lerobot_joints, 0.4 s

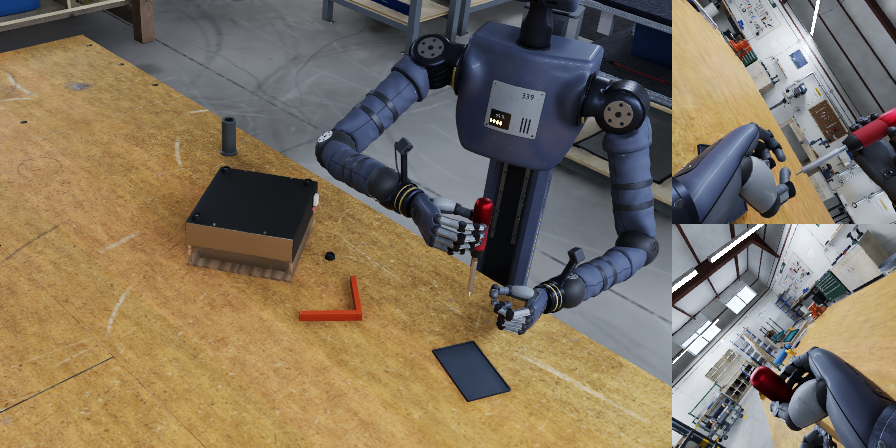R joints 58 23 -53 86 105 -25 42, 609 83 314, -23 97 -3, 97 23 4, 23, tips 15 27 124, 22 66 124, 4 63 125, -12 63 121, -28 63 109. L joints 5 22 -17 101 104 -7 16, 589 120 144, 43 -89 17, -90 -44 0, 2, tips 18 -34 106, 18 -60 108, 7 -43 75, -10 -40 66, -21 -39 59. Torso joints 632. Base. Camera 1912 376 1152, -76 -34 -55, -44 89 6
{"right_j1.pos": 57.7, "right_j2.pos": 23.3, "right_j3.pos": -52.9, "right_j4.pos": 85.9, "right_j5.pos": 105.3, "right_j6.pos": -25.1, "right_j7.pos": 42.5, "right_grip.pos": 24, "right_thumb_x.pos": 15.4, "right_thumb_y.pos": 26.7, "right_thumb_z.pos": 124.1, "right_index_x.pos": 21.5, "right_index_y.pos": 65.9, "right_index_z.pos": 124.3, "right_middle_x.pos": 3.8, "right_middle_y.pos": 63.3, "right_middle_z.pos": 124.7, "right_ring_x.pos": -12.5, "right_ring_y.pos": 63.1, "right_ring_z.pos": 121.4, "right_little_x.pos": -27.9, "right_little_y.pos": 63.3, "right_little_z.pos": 109.4, "left_j1.pos": 5.4, "left_j2.pos": 21.9, "left_j3.pos": -17.0, "left_j4.pos": 100.9, "left_j5.pos": 103.6, "left_j6.pos": -6.5, "left_j7.pos": 15.8, "left_grip.pos": 2, "left_thumb_x.pos": 17.7, "left_thumb_y.pos": -34.3, "left_thumb_z.pos": 106.3, "left_index_x.pos": 18.2, "left_index_y.pos": -59.7, "left_index_z.pos": 108.1, "left_middle_x.pos": 6.7, "left_middle_y.pos": -43.2, "left_middle_z.pos": 74.6, "left_ring_x.pos": -9.7, "left_ring_y.pos": -40.4, "left_ring_z.pos": 66.0, "left_little_x.pos": -21.1, "left_little_y.pos": -39.1, "left_little_z.pos": 59.5, "t1.pos": 631.6, "forward.pos": 0.0, "left.pos": 0.0, "turn_left.pos": 0.0}

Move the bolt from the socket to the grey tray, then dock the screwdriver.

{"right_j1.pos": 57.8, "right_j2.pos": 23.4, "right_j3.pos": -53.0, "right_j4.pos": 86.0, "right_j5.pos": 105.2, "right_j6.pos": -25.0, "right_j7.pos": 42.7, "right_grip.pos": 8, "right_thumb_x.pos": 18.1, "right_thumb_y.pos": 59.8, "right_thumb_z.pos": 111.0, "right_index_x.pos": 20.2, "right_index_y.pos": 45.8, "right_index_z.pos": 116.9, "right_middle_x.pos": 4.6, "right_middle_y.pos": 53.2, "right_middle_z.pos": 120.3, "right_ring_x.pos": -11.4, "right_ring_y.pos": 57.6, "right_ring_z.pos": 119.8, "right_little_x.pos": -27.8, "right_little_y.pos": 64.0, "right_little_z.pos": 109.4, "left_j1.pos": 7.5, "left_j2.pos": 23.9, "left_j3.pos": -21.2, "left_j4.pos": 100.6, "left_j5.pos": 102.8, "left_j6.pos": -2.6, "left_j7.pos": 19.0, "left_grip.pos": 2, "left_thumb_x.pos": 17.7, "left_thumb_y.pos": -34.4, "left_thumb_z.pos": 106.3, "left_index_x.pos": 18.0, "left_index_y.pos": -59.5, "left_index_z.pos": 108.4, "left_middle_x.pos": 6.6, "left_middle_y.pos": -43.3, "left_middle_z.pos": 74.7, "left_ring_x.pos": -10.2, "left_ring_y.pos": -40.4, "left_ring_z.pos": 65.4, "left_little_x.pos": -21.0, "left_little_y.pos": -39.2, "left_little_z.pos": 59.0, "t1.pos": 631.7, "forward.pos": 0.0, "left.pos": 0.0, "turn_left.pos": 0.0}
